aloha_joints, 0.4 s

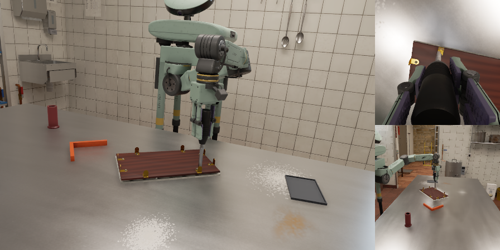R joints -72 112 87 79 70 98 -59, 719 287 148, -1 2 -100, 76 -65 -2, 34. Torso joints 543. Base. Camera 1494 492 403, -91 -30 -29, -34 94 8
[-1.252, 1.949, 1.510, 1.377, 1.226, 1.707, -1.021, 0.28, 0.543, 0.000, 0.000, 0.000]

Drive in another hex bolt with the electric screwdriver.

[-1.252, 1.943, 1.495, 1.341, 1.200, 1.725, -0.997, 0.00, 0.543, 0.000, 0.000, 0.000]
